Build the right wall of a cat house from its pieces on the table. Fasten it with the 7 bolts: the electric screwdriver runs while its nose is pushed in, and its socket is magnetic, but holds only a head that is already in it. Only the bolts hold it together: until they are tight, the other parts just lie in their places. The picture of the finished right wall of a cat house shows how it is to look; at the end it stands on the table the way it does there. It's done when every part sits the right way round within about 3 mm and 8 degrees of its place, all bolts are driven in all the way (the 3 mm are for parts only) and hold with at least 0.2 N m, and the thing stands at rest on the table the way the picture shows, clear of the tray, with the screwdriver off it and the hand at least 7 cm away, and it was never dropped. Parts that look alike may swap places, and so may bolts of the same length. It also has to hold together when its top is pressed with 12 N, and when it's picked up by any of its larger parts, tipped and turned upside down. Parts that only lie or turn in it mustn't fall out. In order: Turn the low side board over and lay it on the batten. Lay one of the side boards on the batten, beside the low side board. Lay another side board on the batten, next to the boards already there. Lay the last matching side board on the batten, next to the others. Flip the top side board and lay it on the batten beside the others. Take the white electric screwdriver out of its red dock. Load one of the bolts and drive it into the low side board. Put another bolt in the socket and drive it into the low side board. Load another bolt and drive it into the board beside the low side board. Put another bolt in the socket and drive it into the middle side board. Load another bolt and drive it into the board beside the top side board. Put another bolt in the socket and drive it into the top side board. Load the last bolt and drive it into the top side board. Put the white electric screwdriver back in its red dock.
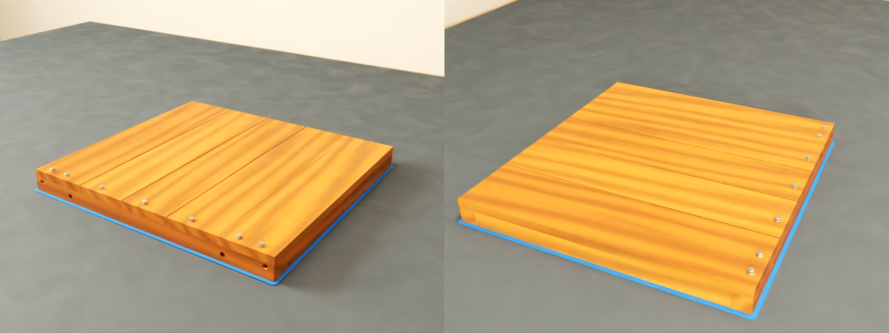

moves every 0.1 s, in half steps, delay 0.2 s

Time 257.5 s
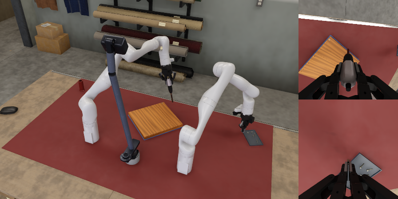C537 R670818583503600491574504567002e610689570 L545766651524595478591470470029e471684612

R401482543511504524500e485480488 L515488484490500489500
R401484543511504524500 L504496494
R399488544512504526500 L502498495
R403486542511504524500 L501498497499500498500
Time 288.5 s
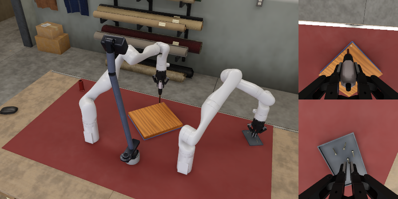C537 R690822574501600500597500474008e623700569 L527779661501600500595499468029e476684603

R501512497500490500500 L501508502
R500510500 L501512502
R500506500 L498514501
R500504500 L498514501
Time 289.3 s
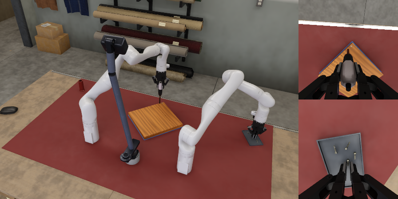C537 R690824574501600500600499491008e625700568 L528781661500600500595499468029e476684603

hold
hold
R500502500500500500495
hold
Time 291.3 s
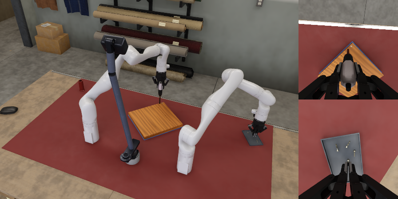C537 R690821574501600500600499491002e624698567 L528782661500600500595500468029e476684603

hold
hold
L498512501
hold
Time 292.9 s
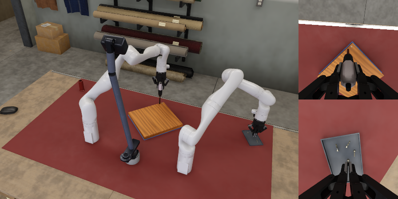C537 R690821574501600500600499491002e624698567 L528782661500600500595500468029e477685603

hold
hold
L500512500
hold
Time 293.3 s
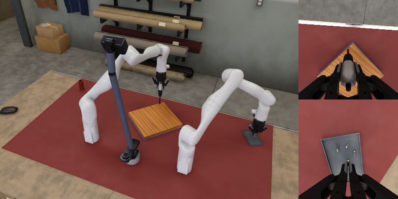C537 R690821574501600500600499491002e624698567 L528782661500600500595500468029e477685603

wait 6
L500510500
L500506500
L500498500
L497488499
L497478499
L498460501
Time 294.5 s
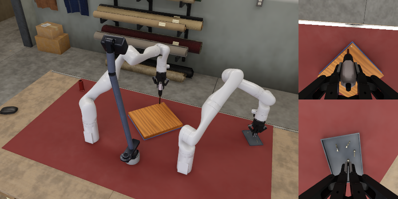C537 R690821574501600500600499491002e624698567 L528782661500600500595500468029e476684603

L501450502
L500462500
L500476500
hold
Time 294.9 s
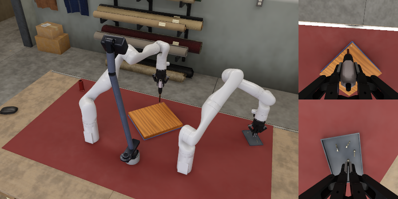C537 R690821574501600500600499491002e624698567 L527775661501600500595500468029e475683603

hold
hold
hold
hold
hold
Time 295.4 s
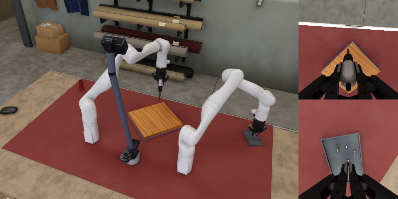C537 R690821574501600500600499491002e624698567 L527773661500600500595500468029e474682603

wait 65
R498500501 L503496497497500499500
R491500505501500502500 L512492491495500493500
R480498509503498503500 L523488483490500489500
R466494517508494504500 L540482470482500481500
R451490522511492507500e482474492 L555474458476500475500
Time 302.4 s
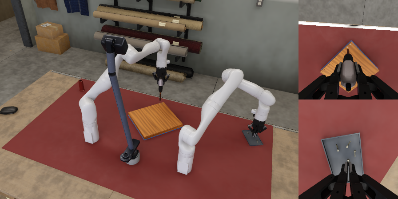C537 R689821574500600501600500491002e624697567 L529772660503600497595496468029e473682604

R436488528512492510500 L567468450471500468500
R424488532515490512500 L570464448470500466500
R413488534517488513500 L564468455473500467500
R407488537519488512500 L551474464478500474500
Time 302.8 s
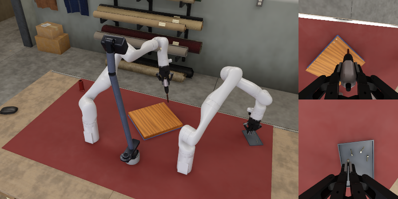C537 R680819579495600507600505497002e621693565 L539767652519597483592477470029e470681608

R406484539520488514500 L534482477482500481500
R404482540518488515500e482470479 L520490486490500489500
R401484539518486515500 L509496495496498495500
R397486540520486514500
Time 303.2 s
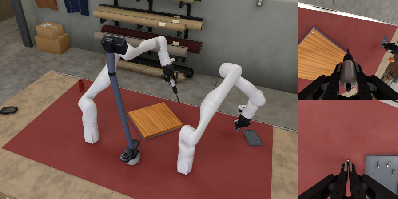C537 R661816586486597519599513507002e616685559 L550762644535588468586456475029e468682613

R401484539520488514500
R403482538520488514500e487482483
R404484540518488515500
R403484542518486515500
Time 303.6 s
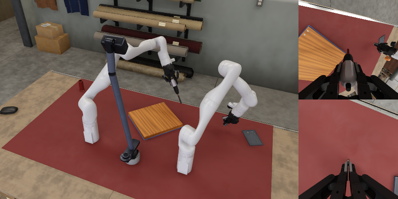C537 R640813595474592530596521518002e613679555 L551762644538586466586454477029e467681613

R405482542519486512500
R405484537520488514500
R405484537520488514500
R406484539520488514500
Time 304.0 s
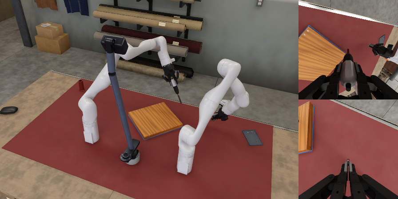C537 R619810603463584539591526531002e611677553 L551762644537586467586454477029e467681613

R406482539518486515500
R405482537518486515500e504508511
R406482539520488514500
R406482539517488513500
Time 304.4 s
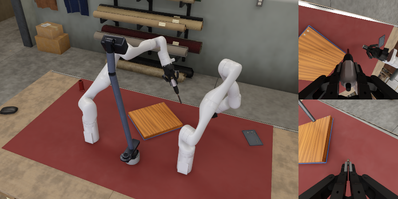C537 R599806611451574546585530543002e612677552 L551762644537586467586454477029e467681613

R415482536517490511500
R426484531514492510500
R442488528512494508500
R455490523507494506500
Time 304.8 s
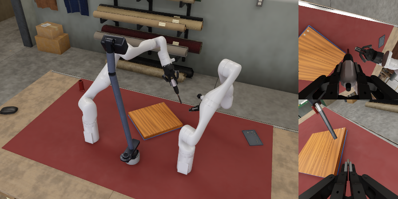C537 R578802620440563550578531555002e613679555 L551762644537586467586454477029e467681613

R468492518505496502500
R481494511
R489496506
hold
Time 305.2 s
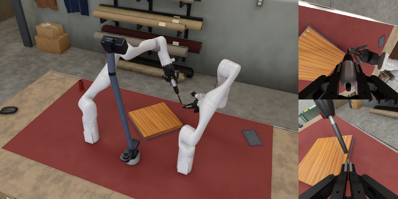C537 R569800625436558551575530559002e612680558 L551762644537586467586454477029e467681613

R501498502
hold
hold
hold
hold
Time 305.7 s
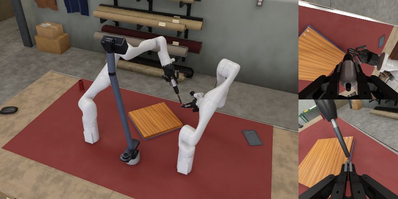C537 R569800625436558551575530559002e612680558 L551762644537586467586454477029e467681613

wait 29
R499498503
R500498506
R500496506502502499500
R500496504
R499494503
R499494503
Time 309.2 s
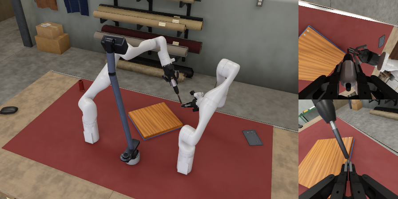C537 R568799626437558552575530559002e611680557 L551762644537586467586454477029e467681613

R496496501
R496496500
R495496498
R497498499503498497500
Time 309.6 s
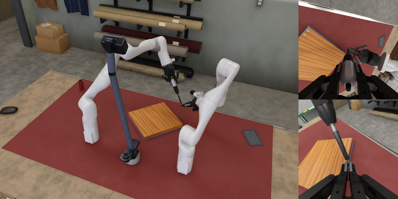C537 R568798627437558552575530559002e611679557 L551762644538586466586454477029e467681613

R498500501510492492500
R501500502516486486500
R503500501520482480500
R503498503524482478500
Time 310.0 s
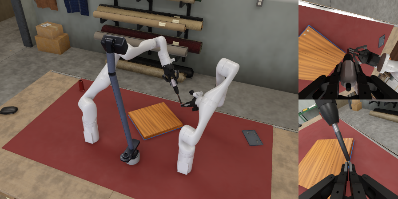C537 R568798627438558552574524563002e611679557 L551762644537586466586454477029e467682613

R503498503521484482500
R503498503516488486500
R503498503
R501496502
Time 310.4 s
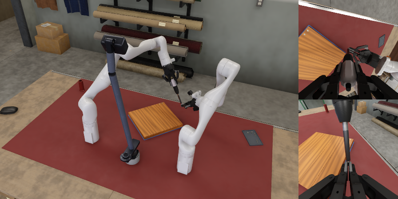C537 R568798627439559553569505572002e611678555 L551762644537586466586454477029e467682614

L500500500500500500500
hold
hold
hold
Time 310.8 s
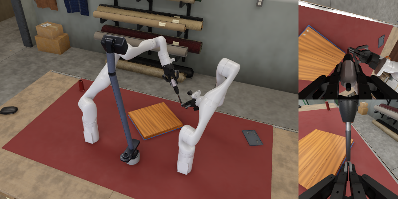C537 R569798628440559554567500574002e611678555 L551762644538586466585453477029e467682614

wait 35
R500500500500500500514
R500500500500500500506
L500500500
hold
hold
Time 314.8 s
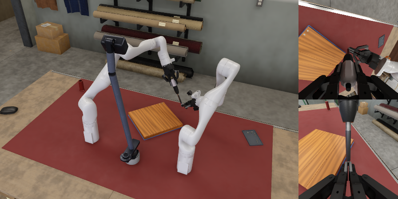C537 R569798628440560554567500574002e610678555 L551762644538586466585454477029e467682614

R505498496
R510494492 L498496501
R522492485497502499500 L491500503e502498493
R535494479495506498500 L482502509501500502500
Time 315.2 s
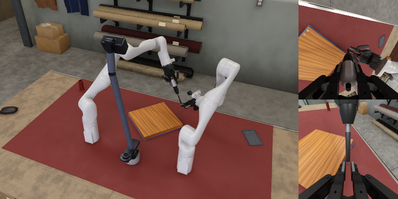C537 R569797627440559554567501574012e610677555 L551762644537586466586454477029e467682614

R551498471492508496500 L469504516504500505500
R563502464488510496500 L457506522505500507500
R576506457485514495500 L443510530505500509500
R587508453483518494500 L431512534506500511500
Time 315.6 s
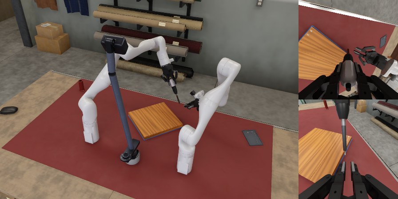C537 R576796623443562554570502572012e610675551 L547763645536587467586456476029e467681612

R591512452480518492500 L422514537507502512500
R593514451478518491497e486488490 L418516543507502512500
R595518452478520491500 L418518543507500512500
R595518452479520491500 L422518537507500512500
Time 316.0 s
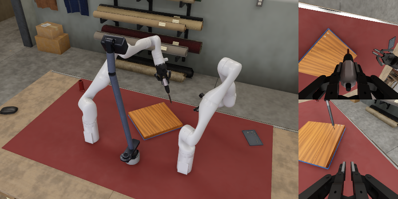C537 R593798613452570552578507563012e608671545 L534765652529591471589463474029e463678613

R597520451479520491500 L429516533509500512500
R599518451478520493500 L438516527508500510500
R597520451478520493500 L450516521505502509500
R597522451478520491500e504510518 L463518516
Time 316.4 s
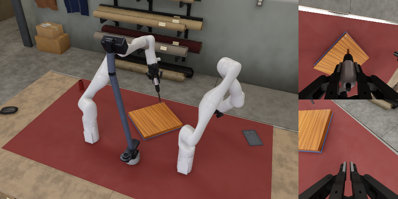C537 R613801603464580547586510549008e607670543 L517770660521595476592472472029e459676613

R595520450478518491500 L477518513501500504500
R593518451478520491500 L488516509
R595516450479520491500 L496516501501500502500
R597518451479520491500 L499514503
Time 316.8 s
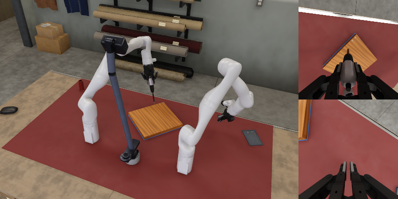C537 R633805592474589539593512535008e609672546 L509773664517596479593477471029e458675614

R597520451478520491500 L500512500
R593520453478520491500e519530535 L500506500
R593518453479518491500 L500504500
R595514452479520491500
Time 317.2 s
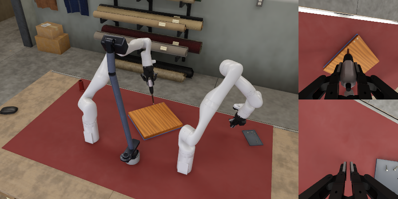C537 R654809582485595528598510518008e613676549 L509777664516596479593478471029e459676615

R593514453480520492500
R591518452480518492500
R583522454480518492500e530548534
R572522463483516494500
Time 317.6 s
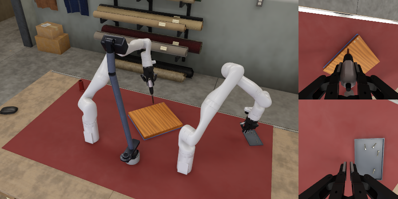C537 R676812571494599513600506501008e620686556 L509778664516596479593478471029e459676615

R556524473487512494500
R543524478492508495500
R529522485494506496500
R516520492
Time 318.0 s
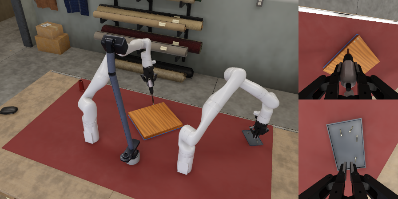C537 R690817563499600503600501491008e626694561 L509777664516596479593478471029e459676615

R506516498
R500510500
hold
hold
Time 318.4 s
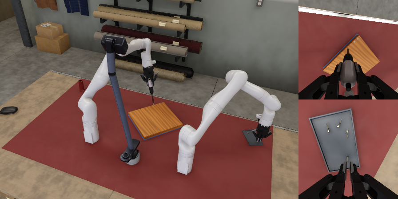C537 R693821561500600501599500489008e628697561 L509777664516596479593478471029e459676615

hold
hold
hold
hold
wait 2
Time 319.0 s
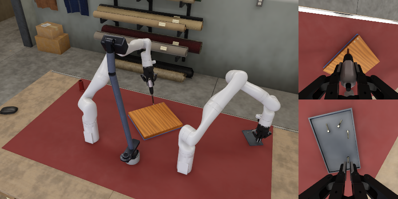C537 R693821561500600501599500489008e628697561 L509778664516596479593478471029e459676615

hold
hold
hold
hold
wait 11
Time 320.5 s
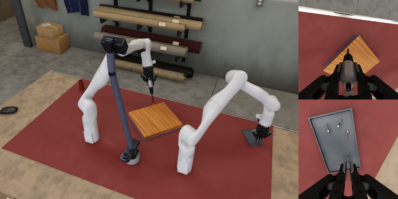C537 R693821561500600501599500489008e628697561 L509778664516596479593478471029e459676615

hold
hold
hold
hold
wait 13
